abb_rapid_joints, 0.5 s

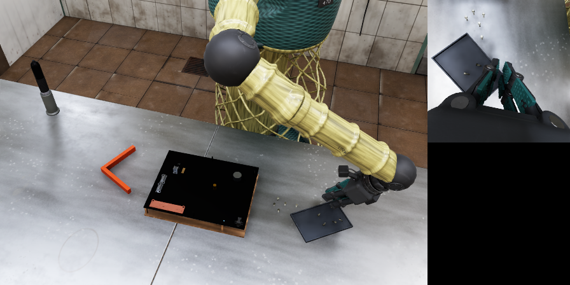R joints 97 39 53 95 -73 -84 -156, 657 -268 809, -46 -21 -87, -42 91 0, 11. Torso joints 695. Base. Camera 1094 -893 1762, -60 33 -73, 48 88 0
MoveAbsJ [96.7,38.6,53.0,94.9,-72.7,-83.9,-155.9], vmax, fine, tool0;
g_MoveTo 10.8;
Set_torso [695.0];
Set_base [0.0,0.0,0.0];

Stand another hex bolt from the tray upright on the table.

MoveAbsJ [96.3,38.9,52.4,95.5,-73.2,-83.0,-155.6], vmax, fine, tool0;
Set_base [-0.1,0.0,0.0];
